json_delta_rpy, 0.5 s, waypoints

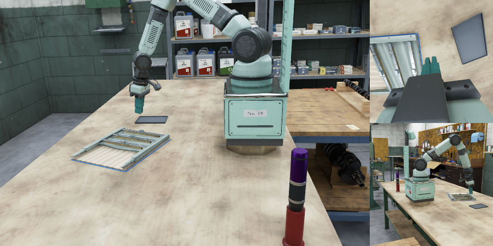R 476 -159 858, 17 -6 -98, -24 -97 2, 5. Camera 81 1213 1284, 13 -93 -33, -99 -12 -5

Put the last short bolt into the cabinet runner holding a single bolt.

{"arm": {"position": {"x": -19.9, "y": 118.6, "z": -4.2}, "rotation": {"roll": 5.4, "pitch": 16.8, "yaw": 29.6}, "grip": 0.02}}
